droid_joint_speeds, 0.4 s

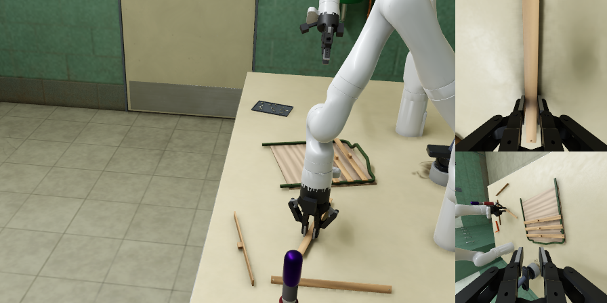R joints -43 17 -25 108 -37 76 34, 400 -256 300, 0 71 -70, 1 -70 -71, 26. L joints -7 36 1 119 -1 25 116, 437 376 33, -1 0 -100, -95 31 1, 18. Camera 543 1535 884, 9 -87 -48, -99 -12 3

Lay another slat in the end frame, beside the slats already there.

[0.00, 0.00, 0.00, 0.00, 0.00, 0.00, 0.00, 0.70, -0.03, -0.15, -0.03, -0.04, -0.02, 0.21, -0.02, 1.00]
